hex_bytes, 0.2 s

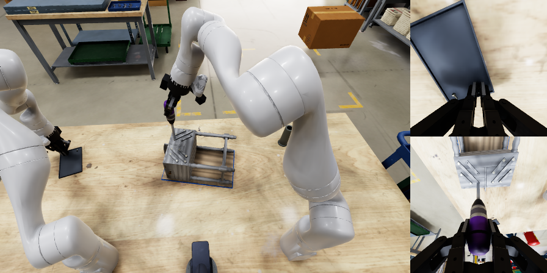R -125 502 544, -39 92 7, -19 0 -98, 33. L -665 793 559, 0 100 0, -100 0 -3, 6. Camera 821, 0 77 63, 100 0 0

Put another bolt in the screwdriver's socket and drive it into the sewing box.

81380682B800800800BE77FD80B8007F87FD7FEF5D
